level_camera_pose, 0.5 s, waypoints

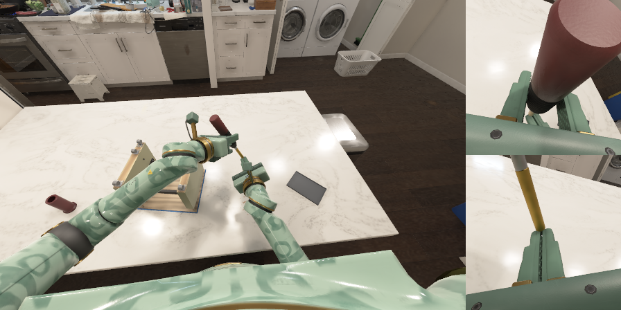R 44 510 363, -15 30 94, 87 -41 27, 1. L -8 396 378, 54 41 73, 83 -37 -41, 29. Base. Camera 680, 0 79 61, 100 0 0
R511628341485530594587459527001 L498599344554541573583463459029 B500500500

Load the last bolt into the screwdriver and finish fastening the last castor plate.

R511627341485530594587459527000 L498599344554541573583463459000
